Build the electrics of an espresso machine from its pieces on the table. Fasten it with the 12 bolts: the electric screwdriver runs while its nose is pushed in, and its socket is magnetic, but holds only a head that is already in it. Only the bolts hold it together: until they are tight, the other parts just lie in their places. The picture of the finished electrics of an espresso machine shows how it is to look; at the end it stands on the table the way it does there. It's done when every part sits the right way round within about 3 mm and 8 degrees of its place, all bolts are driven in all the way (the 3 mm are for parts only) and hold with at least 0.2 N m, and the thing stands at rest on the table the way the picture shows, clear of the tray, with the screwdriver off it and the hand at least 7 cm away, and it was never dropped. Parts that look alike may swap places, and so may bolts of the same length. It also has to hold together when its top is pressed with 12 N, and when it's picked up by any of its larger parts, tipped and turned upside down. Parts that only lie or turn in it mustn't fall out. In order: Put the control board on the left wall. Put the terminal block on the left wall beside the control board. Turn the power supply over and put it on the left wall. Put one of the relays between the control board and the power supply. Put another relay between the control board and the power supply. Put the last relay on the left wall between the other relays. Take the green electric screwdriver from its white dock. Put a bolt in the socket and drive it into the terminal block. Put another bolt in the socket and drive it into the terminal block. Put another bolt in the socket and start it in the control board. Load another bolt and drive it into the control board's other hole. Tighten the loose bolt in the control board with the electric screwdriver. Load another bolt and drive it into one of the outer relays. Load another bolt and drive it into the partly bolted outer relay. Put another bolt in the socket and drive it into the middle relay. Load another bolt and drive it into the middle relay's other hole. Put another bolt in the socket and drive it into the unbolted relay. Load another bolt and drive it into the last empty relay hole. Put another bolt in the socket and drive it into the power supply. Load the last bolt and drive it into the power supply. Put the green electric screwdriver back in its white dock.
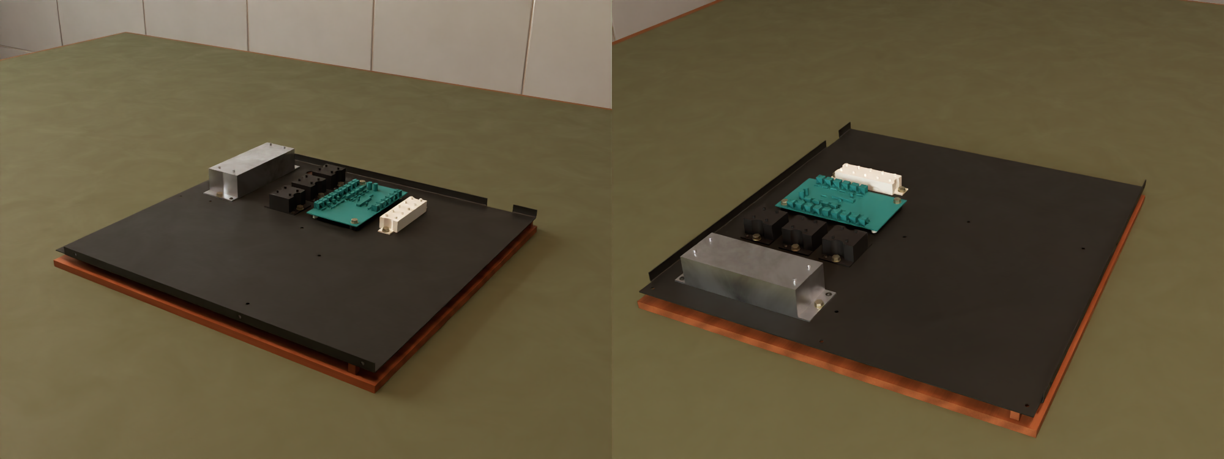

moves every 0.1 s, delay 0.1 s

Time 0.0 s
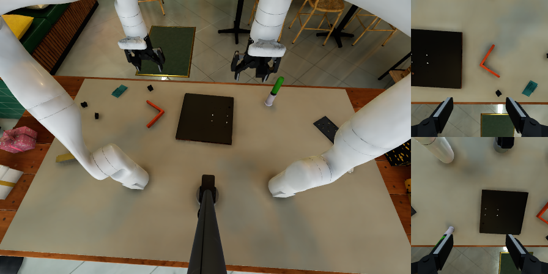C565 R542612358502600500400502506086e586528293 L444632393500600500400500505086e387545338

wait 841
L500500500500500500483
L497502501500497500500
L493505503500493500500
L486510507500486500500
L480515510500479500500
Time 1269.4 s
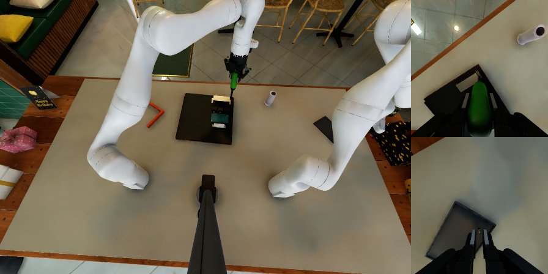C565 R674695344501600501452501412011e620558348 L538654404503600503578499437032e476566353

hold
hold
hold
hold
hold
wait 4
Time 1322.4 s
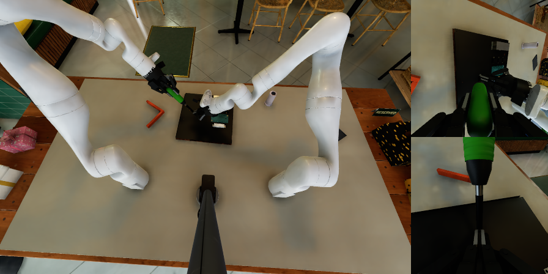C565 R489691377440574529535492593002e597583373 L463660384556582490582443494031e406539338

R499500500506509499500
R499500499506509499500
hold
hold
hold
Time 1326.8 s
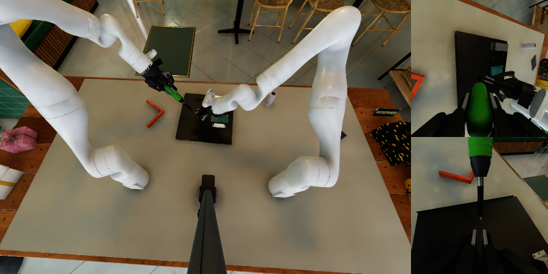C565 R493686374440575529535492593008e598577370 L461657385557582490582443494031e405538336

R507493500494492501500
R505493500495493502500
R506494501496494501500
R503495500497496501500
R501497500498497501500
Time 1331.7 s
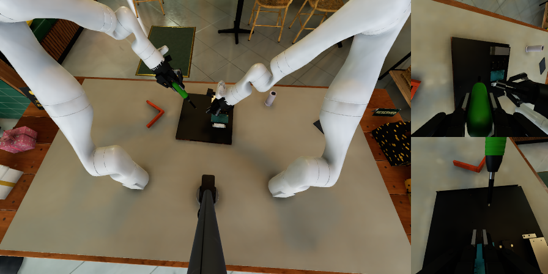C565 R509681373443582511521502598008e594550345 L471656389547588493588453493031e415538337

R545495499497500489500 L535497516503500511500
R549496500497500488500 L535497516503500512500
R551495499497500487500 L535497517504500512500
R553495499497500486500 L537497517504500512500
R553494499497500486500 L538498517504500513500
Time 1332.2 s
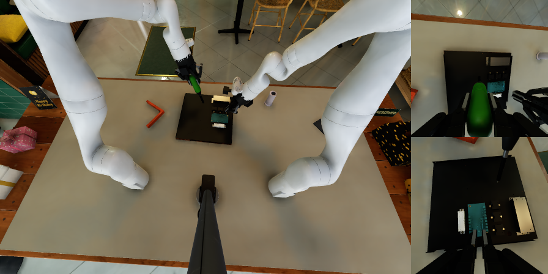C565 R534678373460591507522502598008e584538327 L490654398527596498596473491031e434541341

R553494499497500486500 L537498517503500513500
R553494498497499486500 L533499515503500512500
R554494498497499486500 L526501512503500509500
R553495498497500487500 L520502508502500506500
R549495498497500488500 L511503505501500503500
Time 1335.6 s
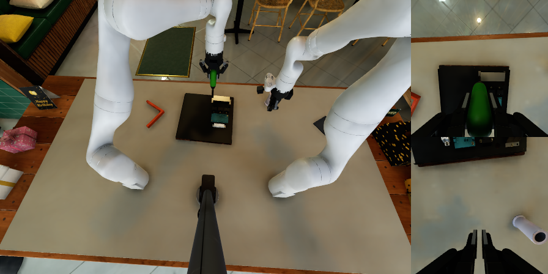C565 R583672371499600499522502597008e582534318 L511655407502600504599498490031e461553349

hold
hold
hold
hold
hold
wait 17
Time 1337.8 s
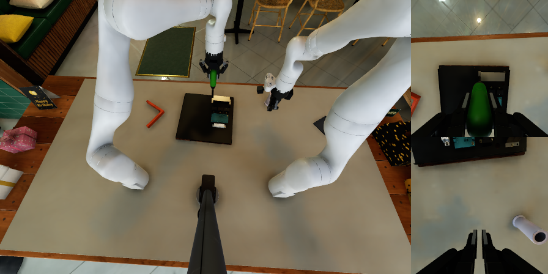C565 R583672371499600499522502597008e582534318 L511655407502600504599498490031e461553349

hold
hold
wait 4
L500500500
L500502500
L499505500
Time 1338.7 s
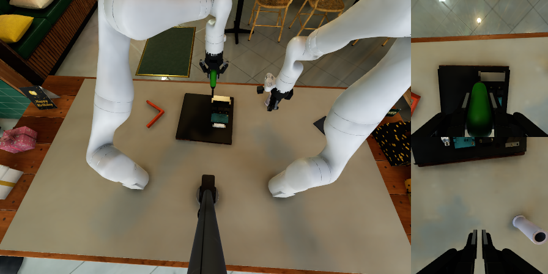C565 R583672371499600499522502597008e582534318 L511655407502600504599498490031e461553349

L499506500
L500507500
L501507500
L500508499
L500507499
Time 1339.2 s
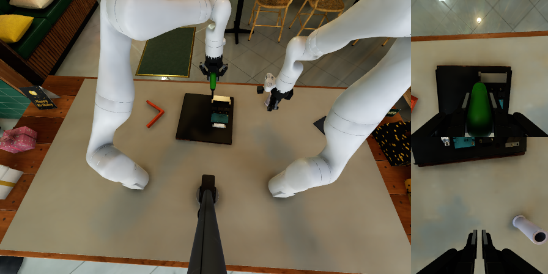C565 R583672371499600499522502597008e582534318 L511659407502600504599498490031e461554350

L501506500
L501504501
L501502500
L500501500
hold
hold
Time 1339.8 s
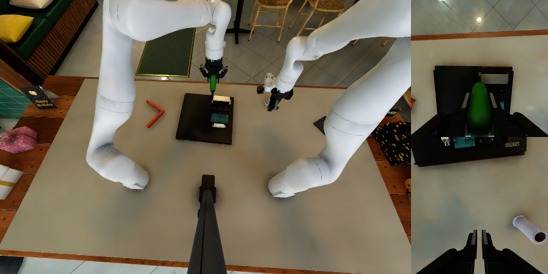C565 R583672371499600499522502597008e582534318 L511662407502600504599499490031e462555350

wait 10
L500502500
L500503500
L500505500
L500507500
hold
L500506500
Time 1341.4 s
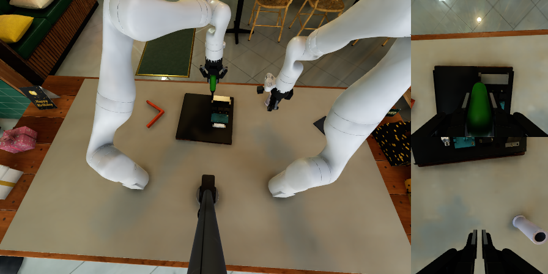C565 R583672371499600499522502597008e582534318 L511663407502600504599499490031e462555350

hold
hold
hold
L500506499
hold
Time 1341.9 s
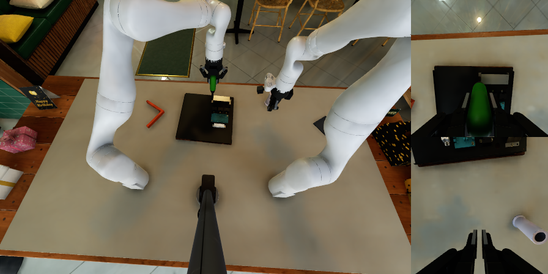C565 R583672371499600499522502597008e582534318 L511663407502600504600499490031e462555351

hold
hold
hold
L500506499
hold
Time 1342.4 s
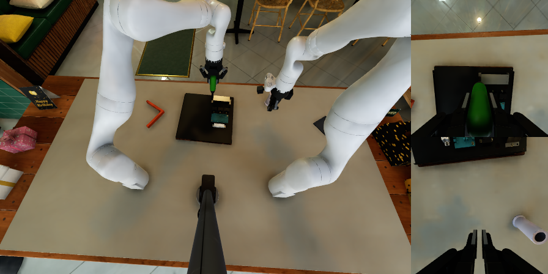C565 R583672371499600499522502597008e582534318 L511663407502600504600499490031e462555350

L500506500
L500506500
hold
L500506500
hold
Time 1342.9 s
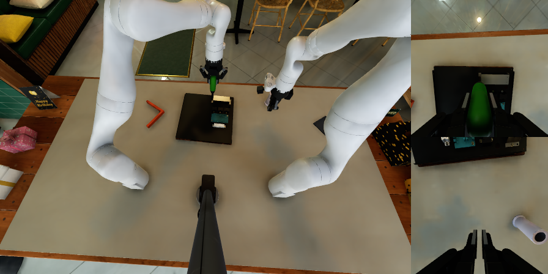C565 R583672371499600499522502597008e582534318 L511663407502600504600499490031e462555351

hold
hold
hold
hold
hold
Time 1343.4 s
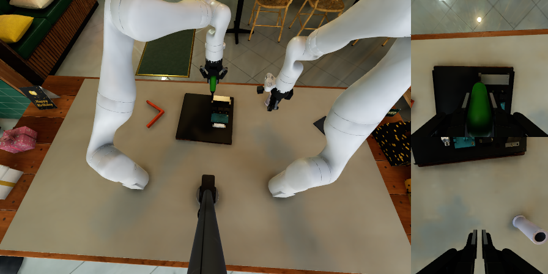C565 R583672371499600499522502597008e582534318 L511663407502600504600499490031e462555351

hold
hold
hold
hold
hold
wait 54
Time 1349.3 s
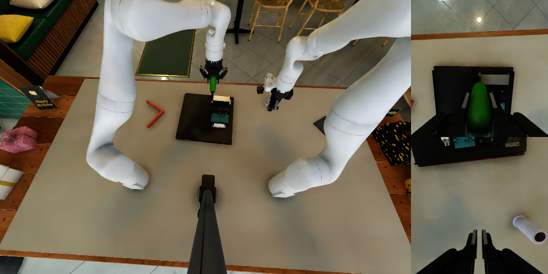C565 R583672371499600499522502597008e582534318 L511663407502600504600499490031e462555351

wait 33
R500500500500501500540
R497500501500503501540 L500503500
R493500501500508503540 L500499500
R488499501500515506540 L500492500
R483498501500521509529 L499486499500499500500
R479496501499525511500e500499497 L497480497500495500500
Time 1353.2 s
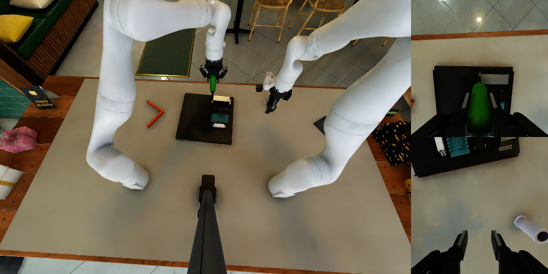C565 R580672371495600499534503594051e582534318 L511663407502600504599499490031e462555350

R477495502498528512500 L495478494500490500500
R476495502497528512500 L491488489499483500500
R476495502495528512500 L488494486499478500500
R476495502494528513500 L485497485499475500500
R476496501493528513500 L485498483500473501500
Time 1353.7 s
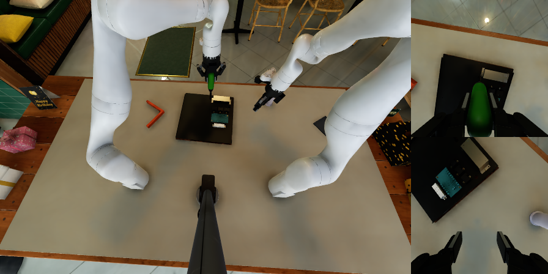C565 R567670372474597502574518565061e582534317 L507656402501600504599498515031e460550344

R475496501492527513500 L485498482500473501500
R475495502491526514500 L486498482500473500500
R476494502490526514500 L484498484499473501500
R477494502489526514500 L485499484499473501500
R476494502488525514500 L485498484500473501500
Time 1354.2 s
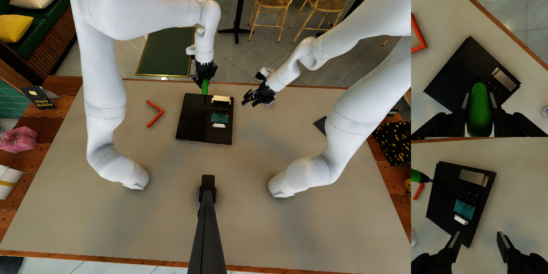C565 R553667373454588506588545516061e584535319 L500655393499600503579499562031e458543335

R477495502486524514500 L485499484500473500500
R476495501485523514500 L485499483500474500500
R477495502484523514500 L486500484500474501500
R476495502484522515500 L487499484500476501500
R477495502483521515500 L488499486500479501500
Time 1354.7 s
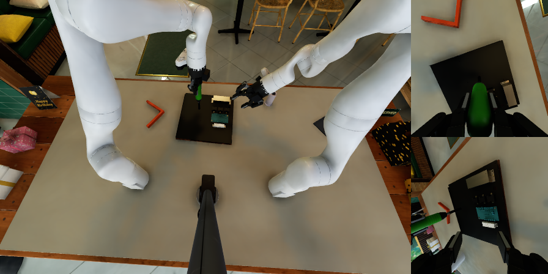C565 R540664374436576510569562464061e585537324 L492655384498600502538499592031e456539326

R477494500482520515500 L492499490500485500500
R477494501481519514500 L496499494499491500500
R476495501480518515500 L498498498
R477496501479517515500e498512521 L499499500500499501500
R478495501478517515500
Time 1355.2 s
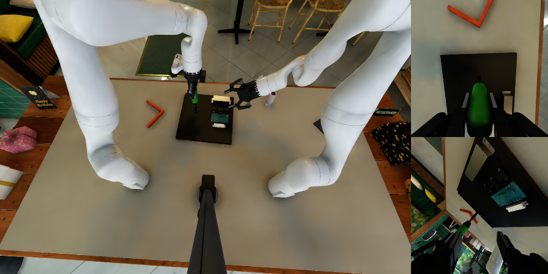C565 R527660376422561513531556423061e585541333 L489655379497600501515499599031e454537322

R476495501478515515500 L500500500500500500500
R476495501477514515500
R477495501477513515500 L500499500
R477497501480511514500
R477499502484508511500
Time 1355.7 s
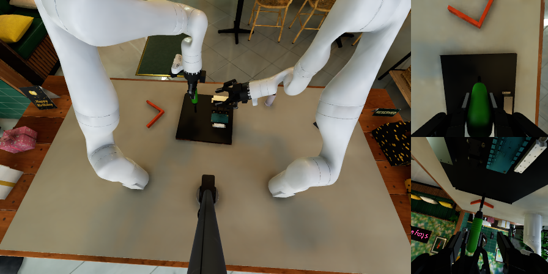C565 R514658377411543514494520402061e585548344 L489655379496600501514499599031e454537322

R477502502489505507500
R480504502494503504500
R485504502
R491502502
hold
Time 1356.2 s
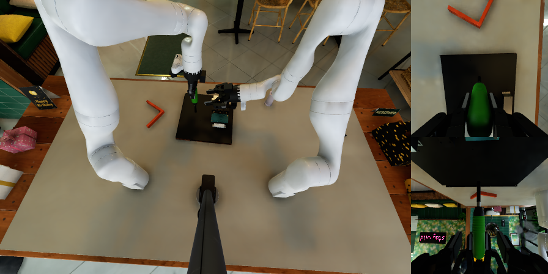C565 R503659378407535515484501401061e581555351 L489655379496600501514499599031e454537322

hold
hold
hold
R500500500
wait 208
R498501501
R494502502
R489503502499500500500
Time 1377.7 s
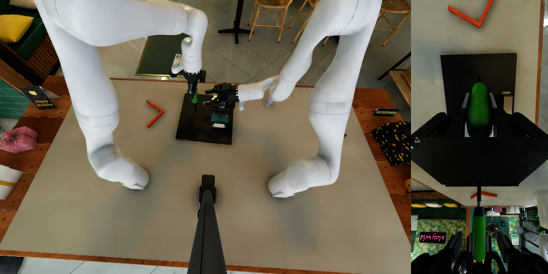C565 R502659379408535516484501401061e581555352 L489655379496600501514499599031e454537322

R486504502
R484504502
R484504502
R485505502
R487506502
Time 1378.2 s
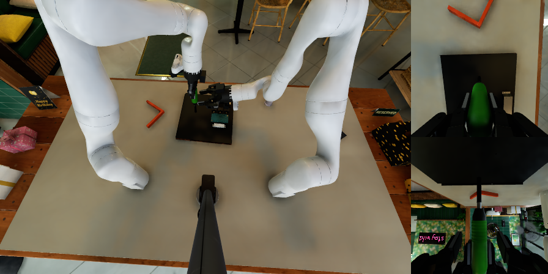C565 R495661380407535515484500401061e576557354 L489655379496600501514499599031e454537322

R488504502
R489503502
R493503502
R496502500
hold
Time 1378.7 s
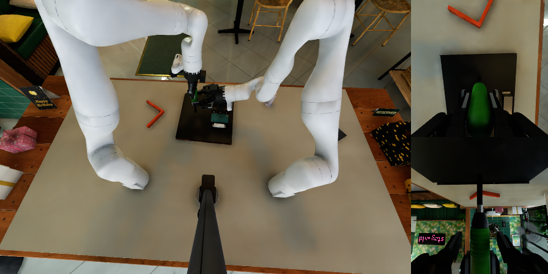C565 R489664381407535515484500401061e572560355 L489655379496600501514499599031e454537322

hold
R501500500500500500460
R501500500500500500460
R500500501500500500460
R500500500500500500460
R500500500500500500463
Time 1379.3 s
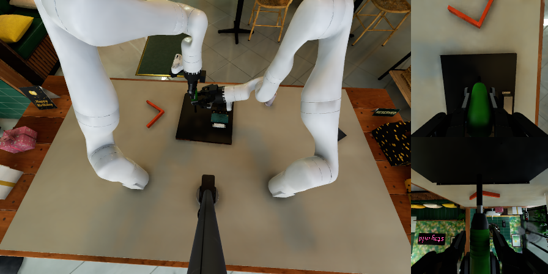C565 R489664381407535515484500401037e572560355 L489655379496600501514499599031e454537322

hold
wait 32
L500500500500500500524
hold
hold
hold
